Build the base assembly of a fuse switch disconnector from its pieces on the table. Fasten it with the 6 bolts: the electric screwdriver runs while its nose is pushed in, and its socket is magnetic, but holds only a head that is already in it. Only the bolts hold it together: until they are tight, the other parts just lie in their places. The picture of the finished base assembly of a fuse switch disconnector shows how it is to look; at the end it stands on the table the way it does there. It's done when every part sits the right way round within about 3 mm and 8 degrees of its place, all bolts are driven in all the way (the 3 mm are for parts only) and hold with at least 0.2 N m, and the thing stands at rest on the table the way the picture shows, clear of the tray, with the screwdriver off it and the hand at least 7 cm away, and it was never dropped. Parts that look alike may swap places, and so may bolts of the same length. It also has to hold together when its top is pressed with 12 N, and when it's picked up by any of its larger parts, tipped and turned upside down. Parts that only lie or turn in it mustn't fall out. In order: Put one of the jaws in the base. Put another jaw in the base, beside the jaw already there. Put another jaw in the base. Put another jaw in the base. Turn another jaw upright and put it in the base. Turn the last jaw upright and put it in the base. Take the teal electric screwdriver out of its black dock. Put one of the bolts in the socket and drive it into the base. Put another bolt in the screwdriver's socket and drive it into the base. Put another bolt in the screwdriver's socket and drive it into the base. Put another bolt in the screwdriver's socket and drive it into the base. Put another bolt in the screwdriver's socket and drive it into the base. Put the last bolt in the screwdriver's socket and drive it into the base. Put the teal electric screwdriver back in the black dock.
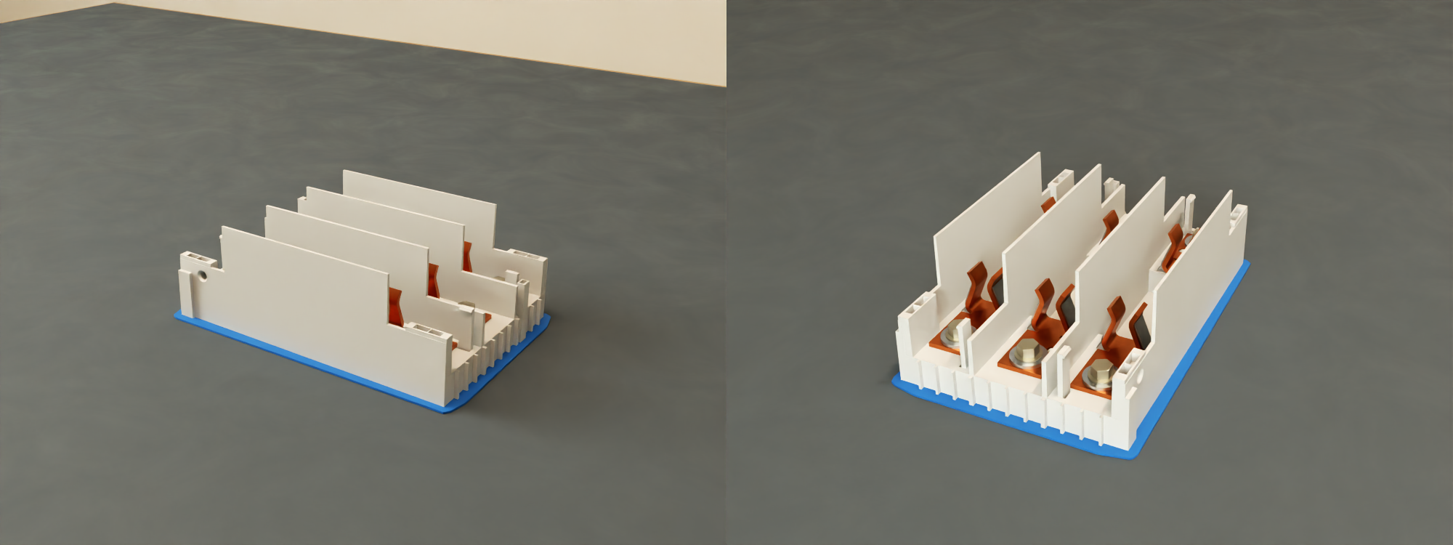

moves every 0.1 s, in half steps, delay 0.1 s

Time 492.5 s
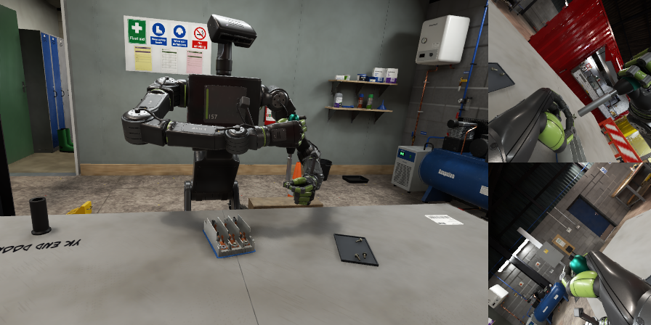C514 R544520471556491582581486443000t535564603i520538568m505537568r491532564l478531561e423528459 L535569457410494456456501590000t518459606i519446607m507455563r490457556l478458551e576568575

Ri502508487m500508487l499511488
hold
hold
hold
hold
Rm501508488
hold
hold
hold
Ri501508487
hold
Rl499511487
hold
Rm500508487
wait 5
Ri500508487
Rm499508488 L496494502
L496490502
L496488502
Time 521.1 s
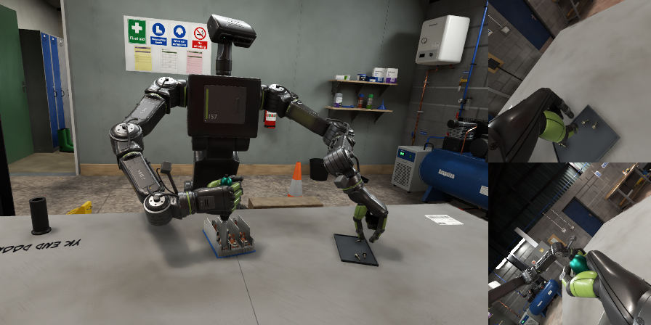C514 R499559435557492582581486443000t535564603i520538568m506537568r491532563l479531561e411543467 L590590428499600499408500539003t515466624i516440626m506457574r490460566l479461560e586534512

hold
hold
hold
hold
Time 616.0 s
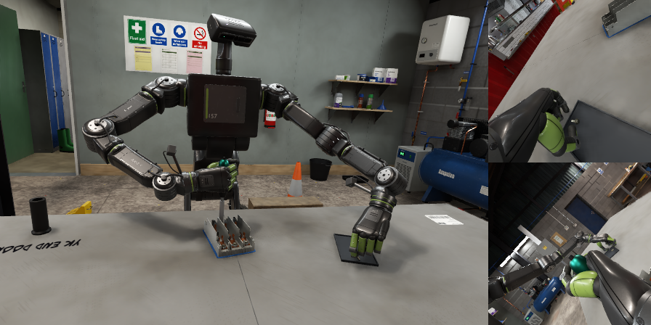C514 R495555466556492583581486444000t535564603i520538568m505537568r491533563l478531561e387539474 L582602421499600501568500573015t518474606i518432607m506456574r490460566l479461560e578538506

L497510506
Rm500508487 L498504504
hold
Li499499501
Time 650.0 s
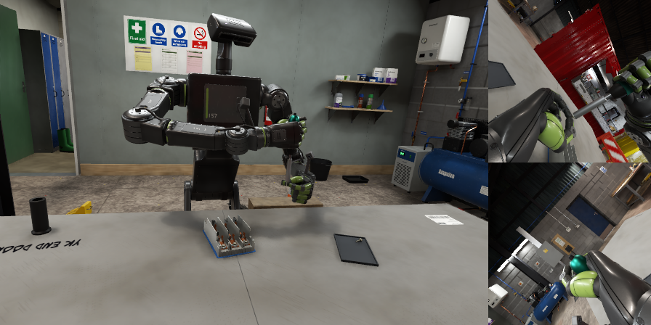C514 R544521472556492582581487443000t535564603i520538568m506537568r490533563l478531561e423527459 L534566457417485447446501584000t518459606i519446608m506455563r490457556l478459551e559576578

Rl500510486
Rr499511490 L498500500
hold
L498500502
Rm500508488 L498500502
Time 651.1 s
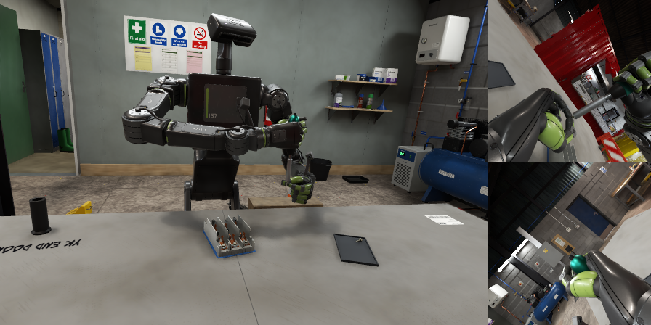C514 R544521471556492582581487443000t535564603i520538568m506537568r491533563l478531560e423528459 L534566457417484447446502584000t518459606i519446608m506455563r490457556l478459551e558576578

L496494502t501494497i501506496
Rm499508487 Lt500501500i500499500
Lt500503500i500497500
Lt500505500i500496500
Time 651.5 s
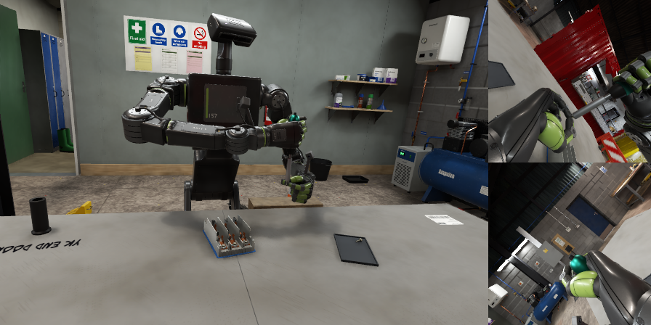C514 R544521472557492582581487443000t535564603i520538568m505537568r491533563l478531560e423527459 L534566457417484447446501584000t518460606i519445608m506455563r490457556l478459551e559576578

Li500496500
Lt500503500m500501504r500502502l500501502
Rm500508487 Lt500502500m500502507r500502506l501502505
Lt500506501i499495500m500502508r500500505l500501504
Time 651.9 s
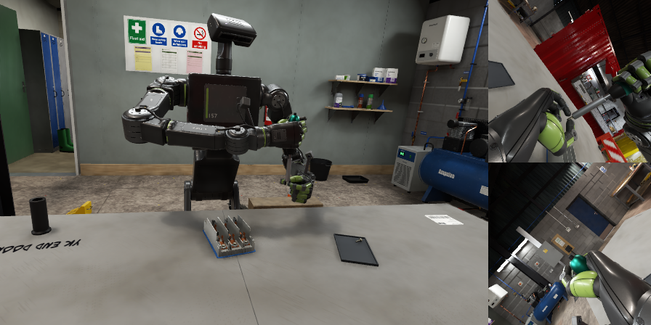C514 R544521472557492582581487443000t535564603i520538568m505537568r491533563l478531560e423527459 L534566457417484447446502584001t518464606i519441608m506456565r490459557l478459552e559576578

Lm500500506r500500503
Lt500504500m500499504r500500502l500500502
Lm500499503r500500502
L500498502r500500502
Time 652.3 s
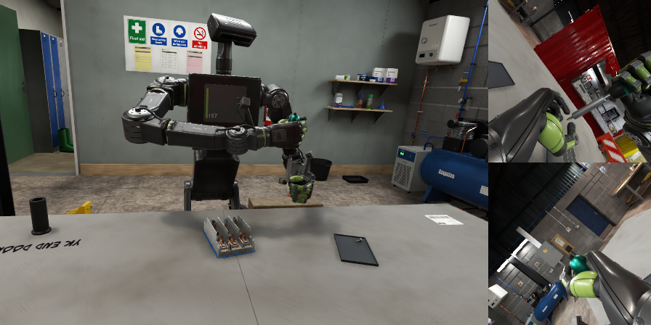C514 R544521471557492582581487443000t535564603i520538568m505537568r491533563l478531560e423527459 L534566457417484447446502584009t518470606i518436608m506456573r490459562l478460556e559576578

Rm501508487 L504498504m500500501r500500502l500500502
L507500509r500500502
L515502513r500500502
L522504518l501500501
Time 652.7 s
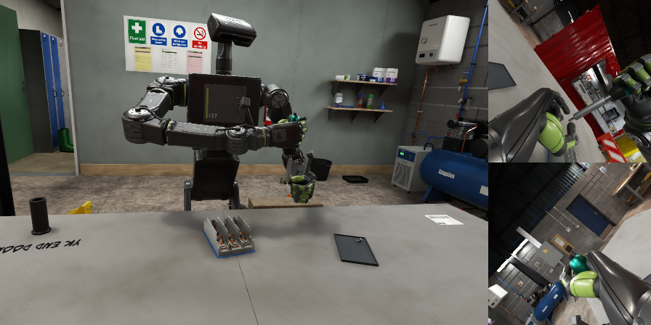C514 R544521471557492582581487443000t535564603i520538568m506537568r491533563l478531560e423527459 L536566458417484447446502584009t518470606i518436608m506456574r490459565l478460558e559576579

L532506523r500501501
L538506526
L532506523
Rm500508487 L523504516
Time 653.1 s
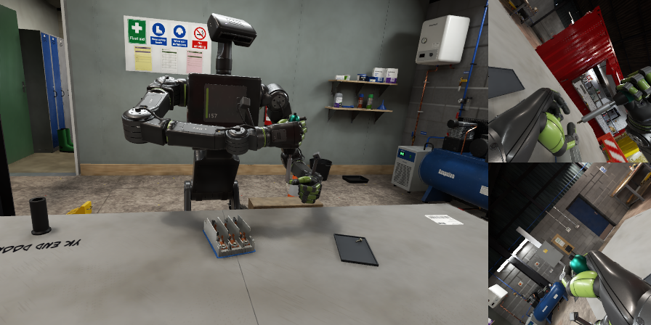C514 R544521472557492582581487443000t535564603i520538568m506537568r491533563l478531560e423527459 L544568463417484447446502584009t518470606i518436608m506456574r490460566l479461559e558575584

L509502509
Ri502509489l500510488 L502500504
hold
Rr498511490
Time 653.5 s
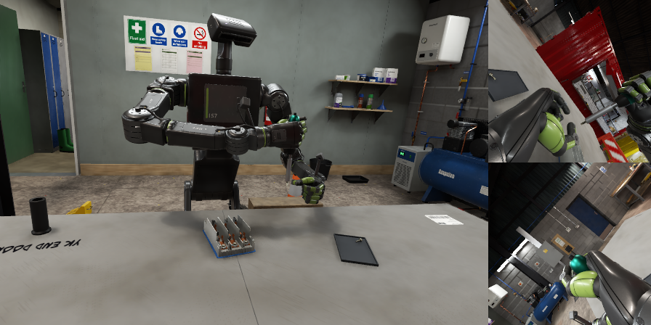C514 R544521471557492582581487443000t535564603i520538568m506537568r491533563l478531561e423527459 L546569464417484447446502584009t518470606i518436608m506456574r490460566l479461559e558575584

hold
Ri501509490
hold
Rm499508487
Rl499510487
Ri500509490
hold
hold
hold
Rm500508487
hold
hold
Rr499511491
Rm501508487
hold
Rl500510487
hold
Ri501509490r499511490
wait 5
Rm500508487
hold
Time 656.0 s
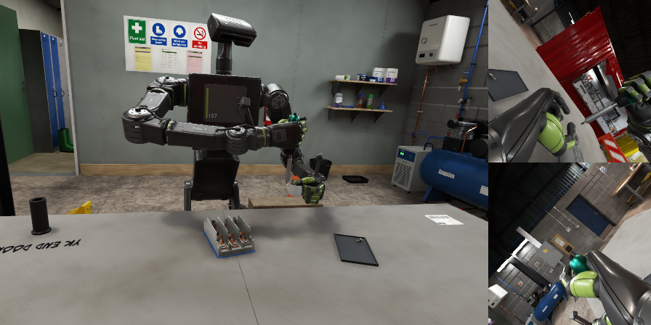C514 R544521472557492582581487443000t535564603i520538568m506537568r491533563l478531561e423527459 L546569464417484447446502584009t518470606i518436608m506456574r490460566l479461559e558575584

hold
hold
hold
hold
hold
hold
Rm499508487
hold
hold
hold
hold
hold
Rm500508487
hold
hold
hold
Rm501508487
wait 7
Rm500508487
hold
hold
hold
hold
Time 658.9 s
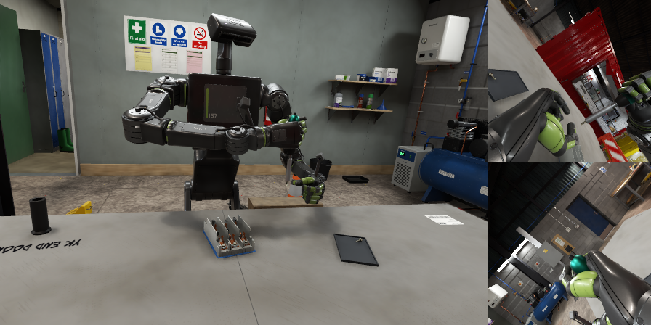C514 R544521472557492582581487443000t535564603i520538568m506537568r491533563l478531561e423527459 L546569464417484447446502584009t518470606i518436608m506456574r490460566l479461559e558575584

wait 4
Rm499508487
hold
hold
hold
Rr498511491
hold
Rm500508487
hold
Ri502509489
Lt500500501i500500501
Rm501508487 Lt500504506i498494508
Rr499511490 Lt500517515i497480516
Ri501509490 Lt501532517i497466515
Lt501535511i500467507
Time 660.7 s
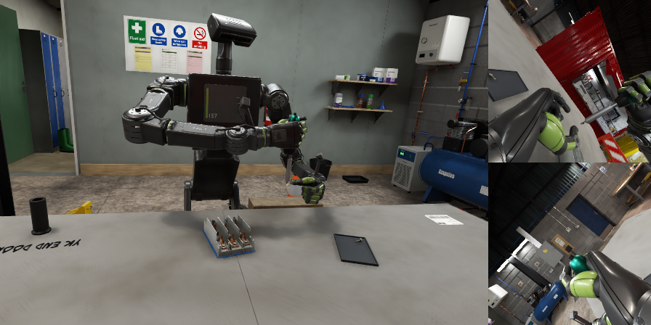C514 R544521472557492582581487443000t535564603i521538567m506537568r491533563l478531561e423527459 L546569464417484447446502584026t518480617i515422621m506456574r490460566l479461559e558575584

Lt499526502i501480500
Lt497513498
Ri500509490
hold
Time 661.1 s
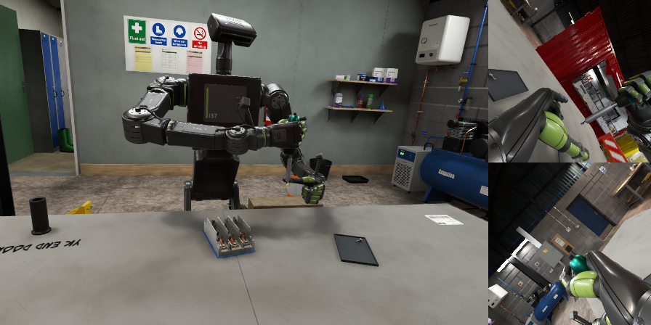C514 R544521472557492582581487443000t535564603i520538568m506537568r491533563l478531561e423527459 L546569464417484447446502584070t517511623i515396624m506456574r490460566l479461559e558575584

Rm500508487 Li500498499
R492498499 L502498500502502496500t499483501i499512501
R482500496500500500500 L508500497505502490500
R465506493502500498500 L519504494508502481500t500485501i500512500e559474495
R445510487504500498500 L531508491513502471500t500488500i500510500
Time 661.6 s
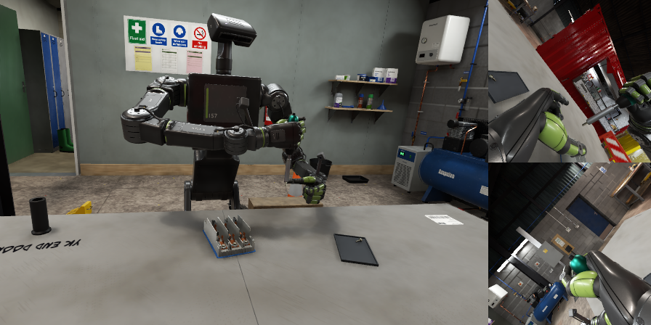C514 R542521471557491582581487443000t535564603i520538568m506537568r491533563l478531561e420528460 L547569463415490448447502585050t515497624i515408626m506456574r490460566l479461559e564572584

R427514481506498499500 L541510488520504462500t500486500i500511500
R418518476508498499500 L546512484522506454500t500487500i500512500
R412522474508500499500 L550514480523506448500t500489500i500511500
R412522472508500499500m499508487 L552516479525506448500t500491500i500512500
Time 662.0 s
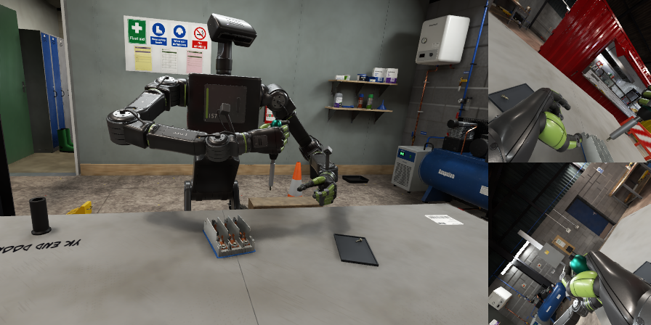C514 R528524467556487582581489442000t535564603i520538568m506537568r491533563l478531561e409530461 L555573461415518451451505587031t515484624i515419626m506456574r490460566l479461559e582560581

R414518474506498499500 L552514481525506450500t500492500i500512500
R418518476506498499500 L552512483523504450500t500491500i501513500e565392446
R420516477506500499500i501509490 L552512483520504452500t500490500i500506500
R416518476508500499500 L552516481523504450500t500496500i500506500
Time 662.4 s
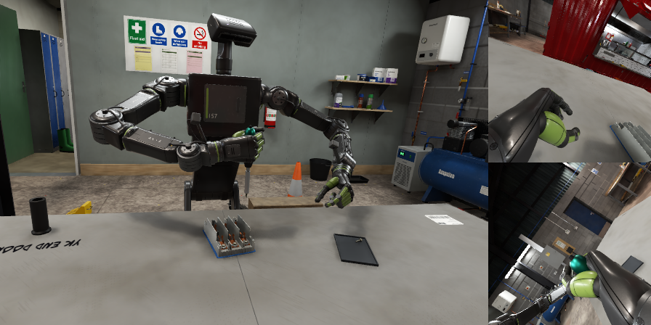C514 R510529460556481580581492442000t535564603i520538568m505537568r491533563l478531561e395530466 L567578456427556461457506590014t515474625i515434626m506456574r490460566l479461559e603534570

R416518478508498499500 L552516477525504448500t500496500
R420522479506498499500m500508488 L551516474525504448500t500495498i501508498
R431526482504498498500 L548518476525506448500t502484495i503517494m500500497r500500498l500500498
R451534489504500498500 L546518478523506448500t500499500i500499500m500500501r500500501l500500501
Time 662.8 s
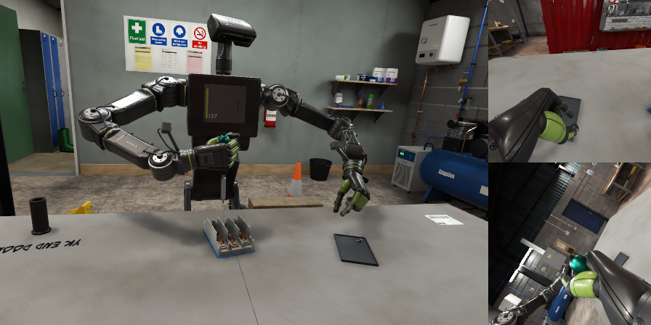C514 R493534455556476579581495441000t535564603i520538568m505537568r491533563l478531561e385530471 L579583452452585476462505592004t515467624i516440625m506456574r490460566l479461559e604534562

R472540495 L544518478523506450500i499494502m500500501r500500501
R488544501 L540518482520504454500r500500501
R498542504500498500500m501508487 L531514487518504461500
R501536506 L521508492513502473500
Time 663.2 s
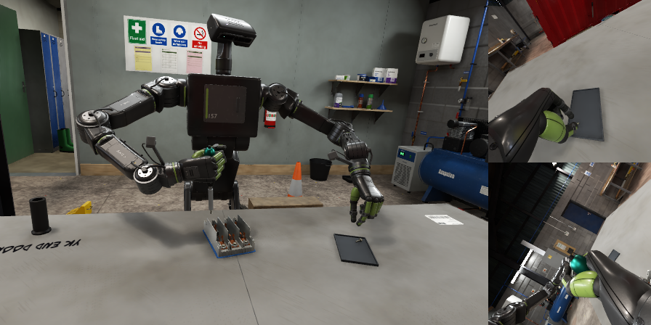C514 R486542453556474578580496441000t535564603i520538568m505537568r491533563l478531561e383533473 L591588448486599493468502595002t515465624i516441625m506456574r490460566l479461560e601538550

R501526506 L512504495505502484500
R500520504
R500512504 L500498502
R498508504 L498498502500500500500
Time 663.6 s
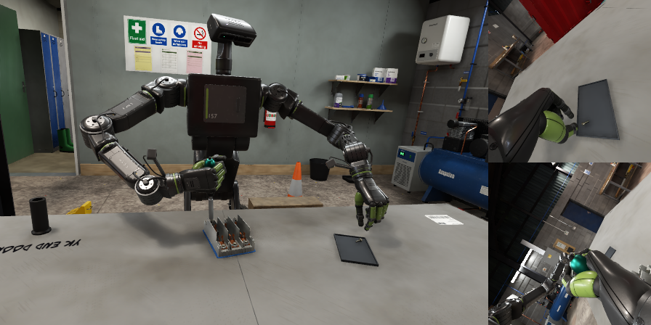C514 R486549453556473579581496441000t535564603i520538568m506537568r491533563l478531561e385537473 L595590446499600499469500595002t515466624i516440626m506456574r490460566l479461560e600539546

R498504502
hold
Rm500508488
hold
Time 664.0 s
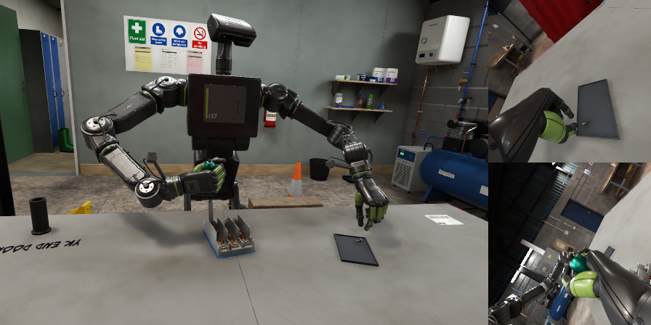C514 R486551454556473579581496441000t535564603i520538568m506537568r491533563l478531561e386538473 L595590446499600499469500595003t515466624i516440626m506456574r490460566l479461560e600539546

hold
hold
R498498502
hold
Rr499511491
hold
hold
hold
Rl499510487
hold
hold
Rm499508488
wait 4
Rm500508488
hold
Ri502509490l500510487
hold
Rm501508488
R500498504i501509490
R499500506
R499500506
R500500504
R500500502
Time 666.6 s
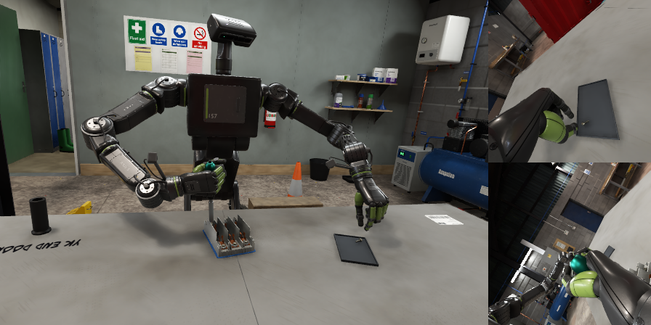C514 R486552454556473579581496441000t535564603i520538567m506537568r491533563l478531561e386538474 L595590446499600499469500595003t515466624i516440626m506456574r490460566l479461560e600539546

hold
R498498502m500508488
Ri500509490
hold
hold
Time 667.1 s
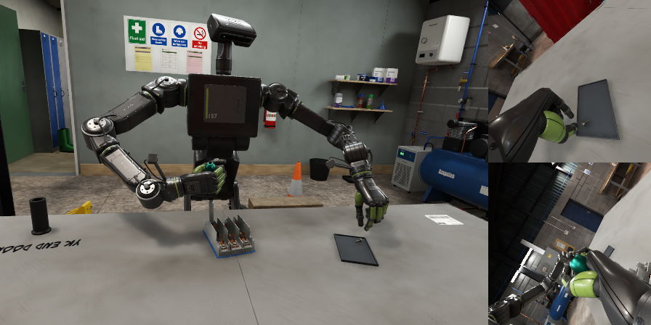C514 R486552454556473579581496441000t535564603i520538567m506537568r491533563l478531561e386538474 L595590446499600499469500595003t515466624i516440626m506456574r490460566l479461560e600539546

hold
R498500502
hold
R500498502
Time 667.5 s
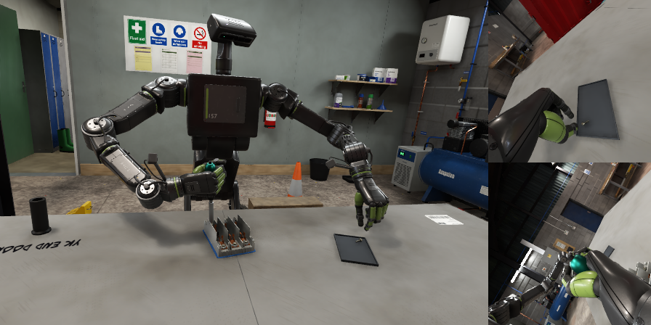C514 R486552454556473579581496441000t535564603i520538568m506537568r491533563l478531561e386538474 L595590446499600499469500595003t515466624i516440626m506456574r490460566l479461560e600539546

Rm499508488r498510490
hold
Ri501509490
hold
R498498500
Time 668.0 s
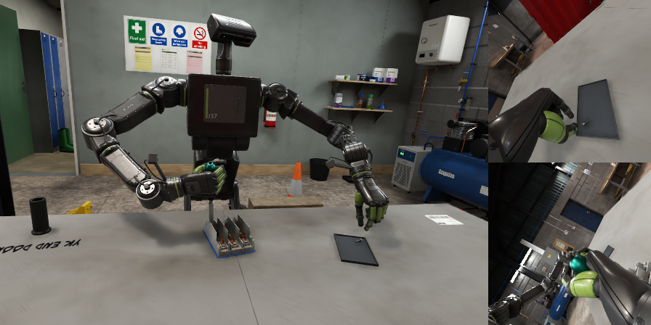C514 R486552454556473579581496441000t535564603i520538567m505537568r490533563l478531561e386538474 L595590446499600499469500595003t515466624i516440626m506456574r490460566l479461560e600539546

hold
R498498500m500508488
R498498498r499511491
hold
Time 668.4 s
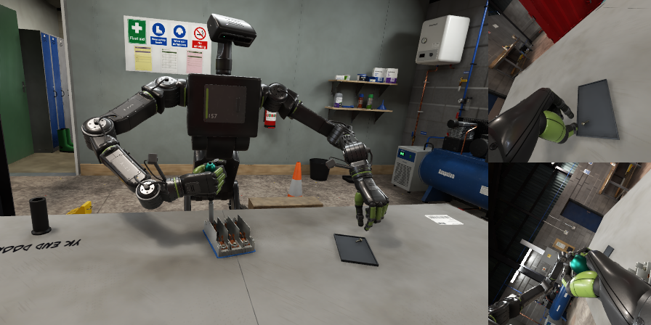C514 R486552454556473579581496441000t535564603i520538567m505537568r490533563l478531561e386538473 L595590446499600499469500595003t515466624i516440626m506456574r490460566l479461560e600539546

R498498498
R498498498m501508488
hold
R498498500
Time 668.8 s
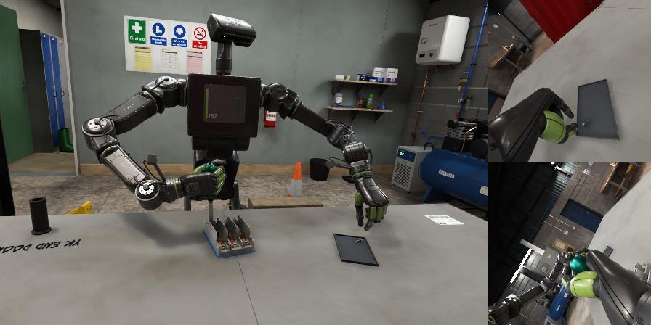C514 R486553453556473579581496441000t535564603i520538567m506537568r491533563l478531561e387538473 L595590446499600499469500595003t515466624i516440626m506456574r490460566l479461560e600539546

hold
R498496500
R498498502498500500500
R497498508492500501500
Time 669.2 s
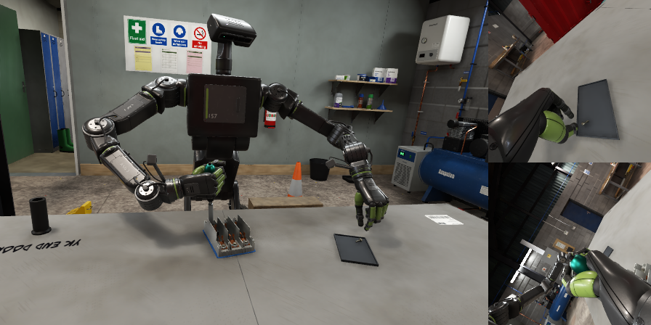C514 R486553453556473579581496441000t535564603i520538567m506537568r491533563l478531561e387538473 L594590446499600499469500595003t515466624i516440626m506456574r490460566l479461560e600539546

R498498518488500503500
R500500524484500503500
R502502526482500502500m500508488
R501504528482500502500
